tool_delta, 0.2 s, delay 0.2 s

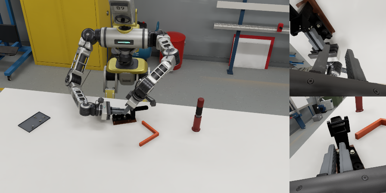R -102 998 1227, 97 17 15, 15 0 -99, 8. L -72 907 1127, -46 87 20, -40 0 -92, 32. Base. Camera 1055, 1 59 81, 100 -2 0

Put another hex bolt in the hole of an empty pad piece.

R499501502500500500492 B500500500
